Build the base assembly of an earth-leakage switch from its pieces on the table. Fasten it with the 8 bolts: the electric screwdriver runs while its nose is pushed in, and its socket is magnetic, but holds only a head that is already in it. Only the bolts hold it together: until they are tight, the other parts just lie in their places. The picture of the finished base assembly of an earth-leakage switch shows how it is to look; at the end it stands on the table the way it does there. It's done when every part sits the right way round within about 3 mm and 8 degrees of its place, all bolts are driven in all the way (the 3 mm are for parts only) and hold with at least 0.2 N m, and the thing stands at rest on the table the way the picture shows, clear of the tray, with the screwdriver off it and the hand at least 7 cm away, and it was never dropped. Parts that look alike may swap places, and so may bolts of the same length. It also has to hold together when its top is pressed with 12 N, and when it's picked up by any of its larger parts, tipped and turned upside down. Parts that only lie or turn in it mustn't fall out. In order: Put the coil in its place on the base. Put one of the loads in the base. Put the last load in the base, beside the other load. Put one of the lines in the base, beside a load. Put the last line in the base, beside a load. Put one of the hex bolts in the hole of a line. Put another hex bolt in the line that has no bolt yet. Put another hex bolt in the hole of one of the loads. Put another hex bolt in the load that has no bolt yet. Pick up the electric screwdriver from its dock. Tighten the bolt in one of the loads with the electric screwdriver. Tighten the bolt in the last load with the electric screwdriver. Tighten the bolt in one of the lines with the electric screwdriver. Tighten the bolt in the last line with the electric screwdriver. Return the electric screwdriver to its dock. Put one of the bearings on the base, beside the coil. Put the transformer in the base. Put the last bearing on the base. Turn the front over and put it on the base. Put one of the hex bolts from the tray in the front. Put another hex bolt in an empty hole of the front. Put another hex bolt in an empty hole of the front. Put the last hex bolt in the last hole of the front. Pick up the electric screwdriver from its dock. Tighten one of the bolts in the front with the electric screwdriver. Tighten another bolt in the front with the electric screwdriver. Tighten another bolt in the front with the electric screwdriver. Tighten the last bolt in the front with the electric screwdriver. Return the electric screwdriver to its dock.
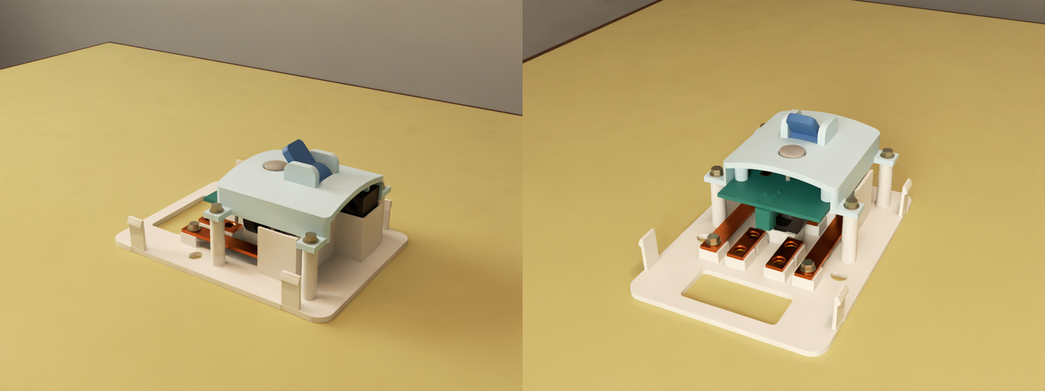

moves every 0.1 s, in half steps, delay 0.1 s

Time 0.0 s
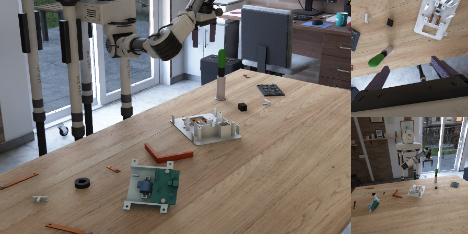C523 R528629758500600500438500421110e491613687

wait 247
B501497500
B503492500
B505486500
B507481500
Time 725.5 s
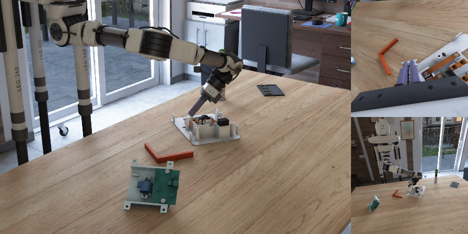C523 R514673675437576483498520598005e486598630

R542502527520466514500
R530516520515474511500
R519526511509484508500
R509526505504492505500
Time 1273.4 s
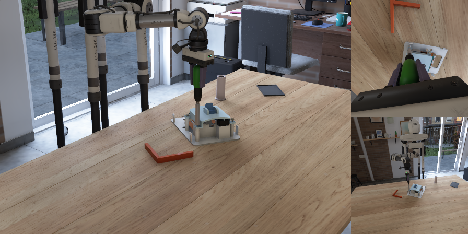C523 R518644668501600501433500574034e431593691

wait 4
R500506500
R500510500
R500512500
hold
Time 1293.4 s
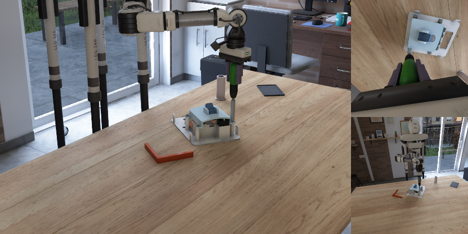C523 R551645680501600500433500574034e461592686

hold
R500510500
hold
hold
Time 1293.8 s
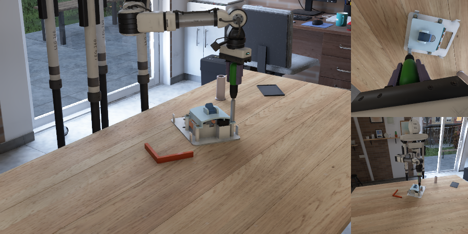C523 R551645680501600500433500574034e461592686

hold
hold
R501508498
hold
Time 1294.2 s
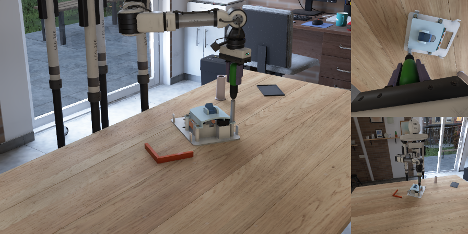C523 R551646680501600500433500574034e461592686

R500508500
R500510500
hold
R501508498500500500490
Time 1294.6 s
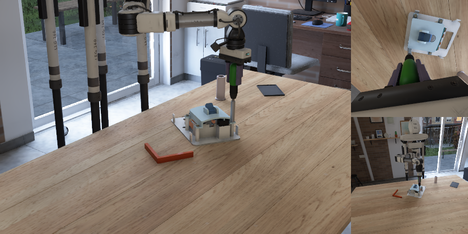C523 R551646680501600500433500574033e461592686

R498508499501502498490
R498508499501500498490
R500510500500500500500
hold
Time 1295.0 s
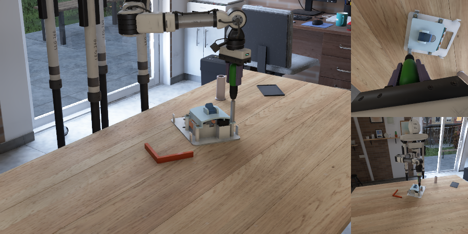C523 R551646680501600501433500574034e461593686

hold
hold
hold
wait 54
R500502500
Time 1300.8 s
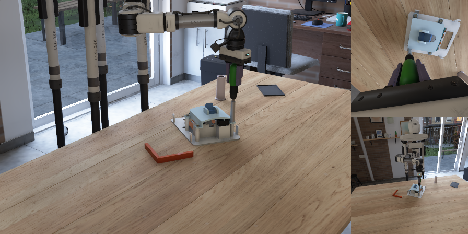C523 R551646680501600501433500574034e461593686

R500492500e497490501
R500484500
R498476499
R500460500
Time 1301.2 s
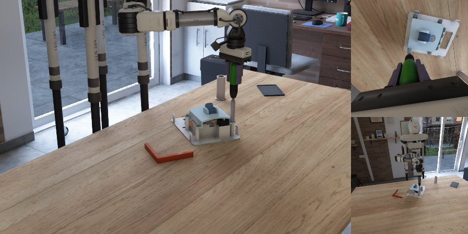C523 R551643680501600501433500574034e461591686

R499454502
R501458514498496499500
R499468530500490500500
R499478555500482500500e499484502
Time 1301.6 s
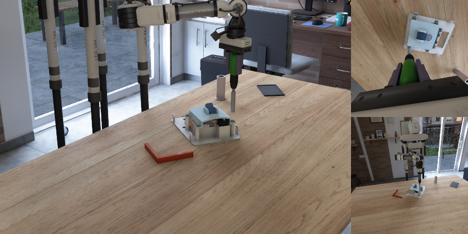C523 R551636682501600500432501573034e461588687

R498486575500474500500
R500488592500468500500
R501488602500466500500e513492501
R499488606500466500500
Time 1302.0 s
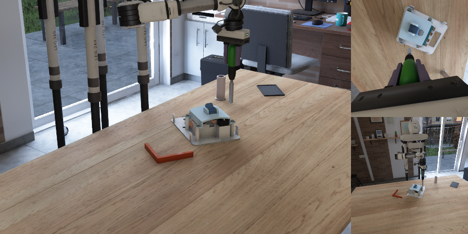C523 R551633699501600500418501558034e461586687

R498486607502464501500
R498488607502464501500
R499488606502464501500e539488504
R501488607502464501500
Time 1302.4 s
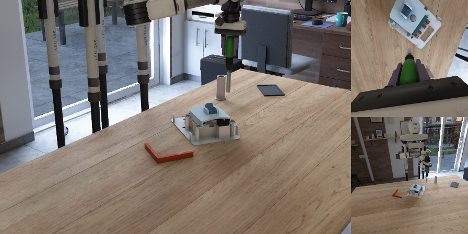C523 R550630725500600501405500531034e468583688

R501488607500464500500
R498488607500464500500
R497488606500466500500
R497488606502466501500e569484521
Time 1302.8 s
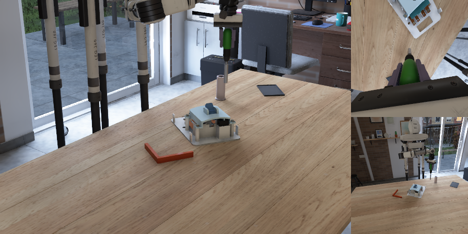C523 R550628745500600500400500508034e478582689

R499488606502464501500
R500486604501464498500
R500486601501466498500
R499490590502470501500
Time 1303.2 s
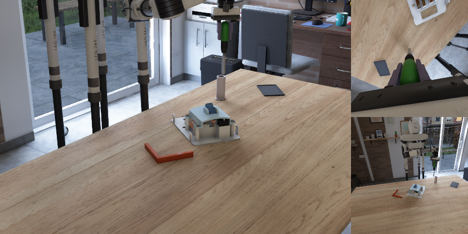C523 R550626768500600501402501481034e494579695

R500494576502474501500
R499508557500482500500
R500522539500488500500
R501526519502492501500
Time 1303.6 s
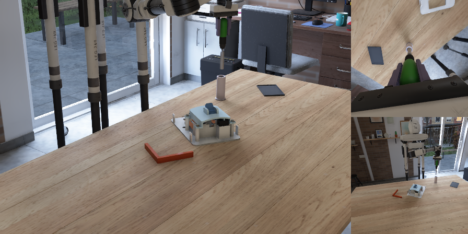C523 R550627783500600501407500464034e509578703

R501520505e504506500
R500512500
hold
hold
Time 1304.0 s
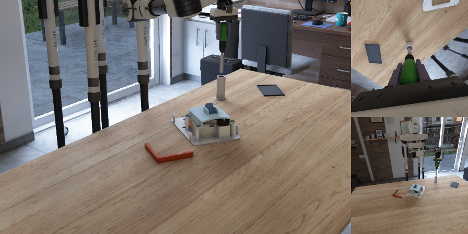C523 R550630784499600501407500462034e510579703

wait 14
R500500500
R500504500
R500506500
R500508500
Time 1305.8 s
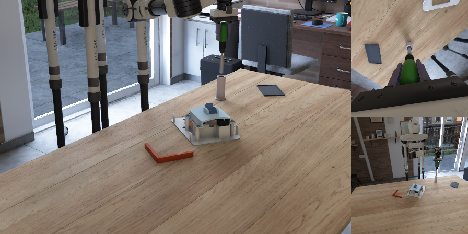C523 R550631784499600501407500463034e510580703

R500508500
R499508502
R499510502
R500510500
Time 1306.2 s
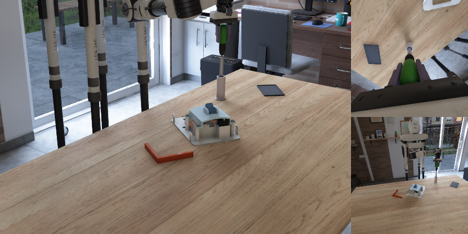C523 R550634784499600501407500463034e510581703

R500508500
R500508500
R500508500
R500508500
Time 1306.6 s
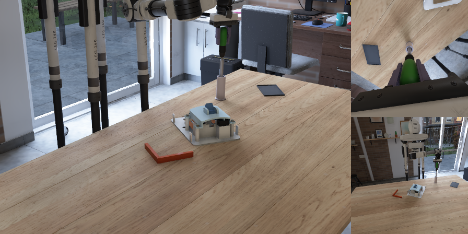C523 R550636784499600501407500463034e510582703

R500508500
R500508500498500499500
hold
hold
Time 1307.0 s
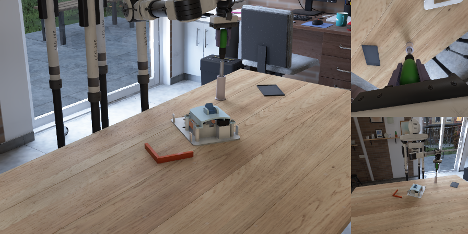C523 R550638784500600501407500463034e510583703

hold
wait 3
R500504500
R500512500
R499524502
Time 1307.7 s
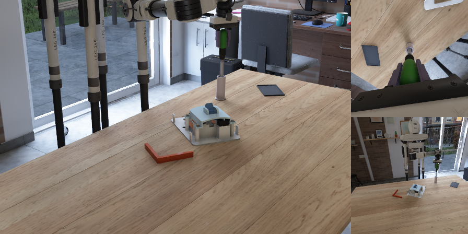C523 R550639784500600501407500463034e510583703

R499536502
R500544500
R498546499e499520497
R498546499
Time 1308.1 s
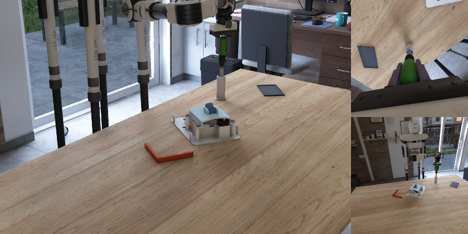C523 R550647784500600501407500463034e511587702

R500544500
R500534500
R500522500
R500512500
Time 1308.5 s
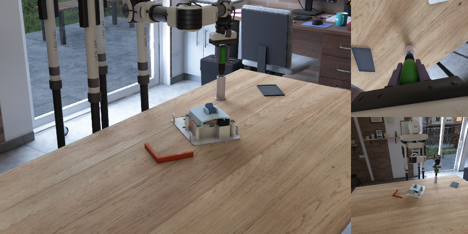C523 R550656784500600501407500463034e511592702

hold
hold
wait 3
R500500500
R500502500
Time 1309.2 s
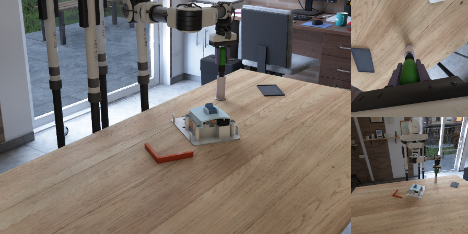C523 R550657784500600501407500463034e511593702

R500506500
R500508500e498498499
R500506500
R500504500
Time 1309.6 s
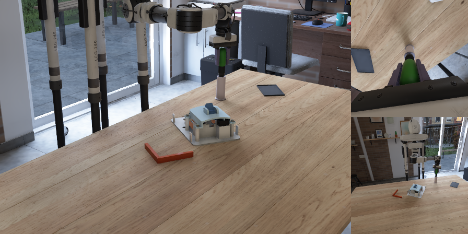C523 R550659784500600501407500463034e511593702

R500504500
R500506500
R500504500
R500498500500500500500
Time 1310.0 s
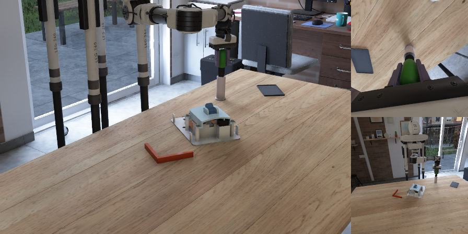C523 R550660784500600501407500463034e511594702

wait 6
R500500500500500500522
hold
hold
hold
hold
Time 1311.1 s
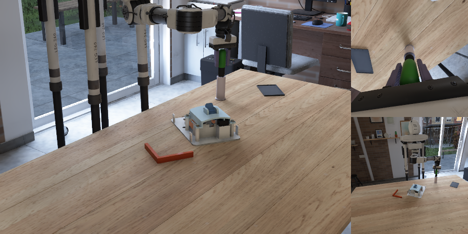C523 R550660784500600501407500463047e511594702

hold
hold
R500492500
R501482498
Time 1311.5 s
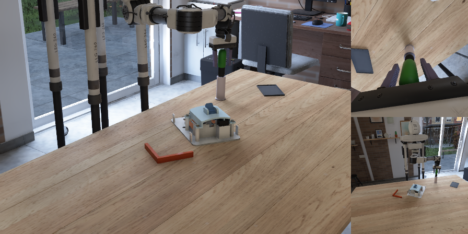C523 R550659784500600501407500463056e511594702

R501466498
R500450500
R500438500
R500434500
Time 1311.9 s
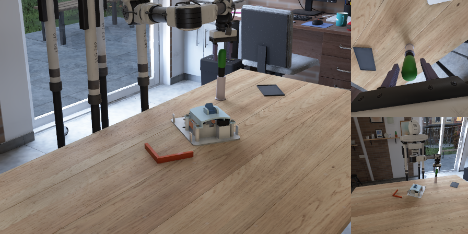C523 R550649784500600501407500463056e510589702

R500440500e495466501
R499448502
R499460502500500500500
R500474500
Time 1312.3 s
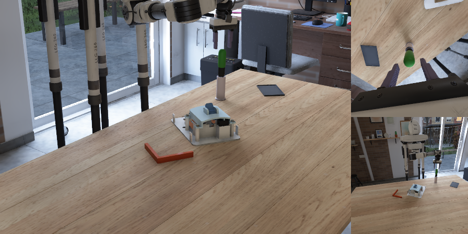C523 R550639784500600501407500463056e510584703

R501486498
hold
hold
hold
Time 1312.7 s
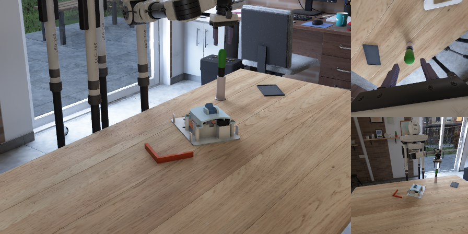C523 R550636784500600501407500463056e509583703

hold
hold
hold
hold
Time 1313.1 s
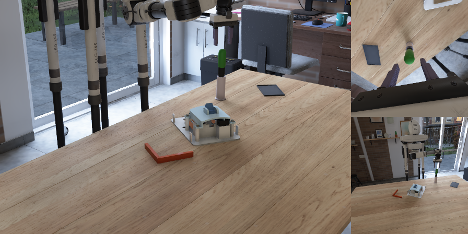C523 R550636784500600501407500463056e509583703

hold
hold
hold
hold
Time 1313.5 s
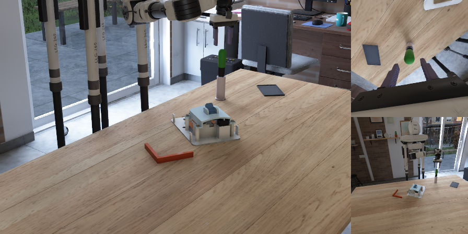C523 R550636784500600501407500463056e509583703

done
